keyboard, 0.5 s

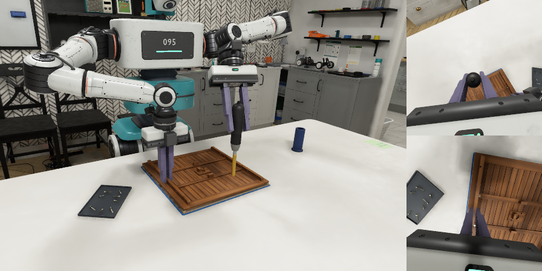R -100 426 761, 1 100 1, 85 -1 53, 9. L 102 237 708, 12 87 -47, -97 0 -24, 34. Base. Camera 457, 1 35 94, 100 -3 0

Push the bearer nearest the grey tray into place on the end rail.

R> a1 f1 z13 L> x34
